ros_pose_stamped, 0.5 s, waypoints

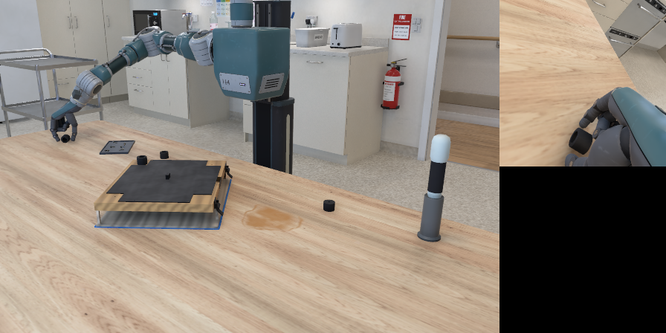R 435 -543 18, 3 3 -100, 73 -69 0, 23, tips 15 20 124, 15 73 125, 6 44 74, -10 40 66, -21 39 59. Base. Camera 1149 1107 472, -67 -66 -32, -70 71 -1
pose: {position: {x: 0.4348, y: -0.5430, z: 0.0178}, orientation: {x: -0.918, y: -0.397, z: -0.019, w: 0.008}}
gripper: {position: 0.0234}
thumb: {thumb_x: 0.0151, thumb_y: 0.0200, thumb_z: 0.1243}
index: {index_x: 0.0151, index_y: 0.0733, index_z: 0.1254}
middle: {middle_x: 0.0064, middle_y: 0.0435, middle_z: 0.0737}
ring: {ring_x: -0.0103, ring_y: 0.0404, ring_z: 0.0658}
little: {little_x: -0.0214, little_y: 0.0392, little_z: 0.0594}
base: {forward: 0.0000, left: 0.0000, turn_left: 0.000}

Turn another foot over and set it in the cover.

pose: {position: {x: 0.4358, y: -0.5417, z: 0.0172}, orientation: {x: -0.906, y: -0.391, z: 0.149, w: -0.066}}
gripper: {position: 0.0235}
thumb: {thumb_x: 0.0150, thumb_y: 0.0195, thumb_z: 0.1243}
index: {index_x: 0.0151, index_y: 0.0732, index_z: 0.1254}
middle: {middle_x: 0.0064, middle_y: 0.0435, middle_z: 0.0730}
ring: {ring_x: -0.0103, ring_y: 0.0404, ring_z: 0.0652}
little: {little_x: -0.0211, little_y: 0.0391, little_z: 0.0592}
